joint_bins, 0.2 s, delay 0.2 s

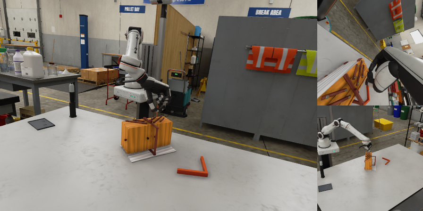R joints -39 46 71 -105 -97 53, 450 535 192, 3 44 -90, -99 13 3, 0, tips 24 55 154, 26 76 156, 9 62 101, -14 57 89, -30 56 81. Torso joints 532. Base. Camera 1207 1000 503, -81 -51 -30, -56 82 10

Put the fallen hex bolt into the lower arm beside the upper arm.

126 131 127 127 130 125 0 128 128 128 128 128 128 128 128 128 128 128 128 128 128 128 128 128 128 128
